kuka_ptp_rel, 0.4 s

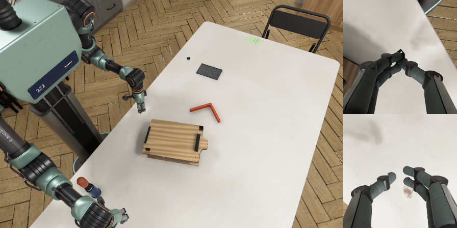R joints 26 9 78 14 -108 -63, 534 -281 146, -6 10 -99, 46 89 6, 12, tips 0 -15 146, 12 14 146, -12 14 147. L joints -29 7 122 12 -92 -37, 261 239 64, 0 -9 -100, -75 66 -6, 0, tips 0 7 145, 12 -5 147, -12 -4 146. Torso joints 814. Base. Camera 828 -267 1088, -32 45 -83, 85 52 -5

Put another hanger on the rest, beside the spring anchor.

R: PTP_REL {A1 -1.04, A2 0.23, A3 2.92, A4 0.29, A5 -0.37, A6 0.44}
R: GRIP(12.3)
L: PTP_REL {A1 0.97, A2 1.87, A3 0.38, A4 2.19, A5 -0.93, A6 3.68}
